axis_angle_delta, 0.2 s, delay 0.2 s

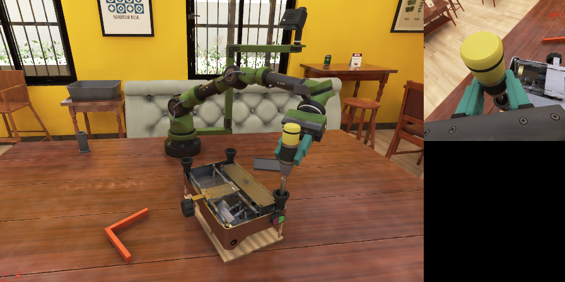R 571 244 257, 58 -59 -56, -71 -70 0, 37. Camera 1075 -6 535, -90 12 -42, 13 99 1

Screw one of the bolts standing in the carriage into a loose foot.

position: 0.0 0.1 0.2; rotation: -0.70 -0.71 0.02 0.1; gripper: 2.8
